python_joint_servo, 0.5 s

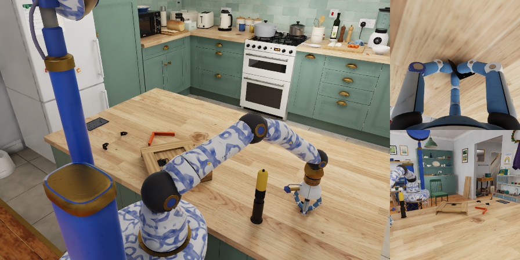R joints 18 67 -20 64 23 52 -51, 579 -287 7, 0 0 -100, 99 17 0, 10, tips 0 -13 133, 11 7 132, -11 7 132. Torso joints 530. Base. Camera -381 -432 868, 71 51 -49, 58 -81 0
arm.servo_j([0.321, 1.172, -0.353, 1.122, 0.409, 0.914, -0.891])
arm.gripper.move(0.010)
arm.move_thumb(0.000, -0.013, 0.133)
arm.move_index(0.011, 0.007, 0.132)
arm.move_middle(-0.011, 0.007, 0.132)
torso.move(0.530)
base.move(0.000, 0.000, 0.000)

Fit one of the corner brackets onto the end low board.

arm.gripper.move(0.000)
arm.move_thumb(0.000, -0.008, 0.132)
arm.move_index(0.006, 0.004, 0.132)
arm.move_middle(-0.006, 0.003, 0.132)
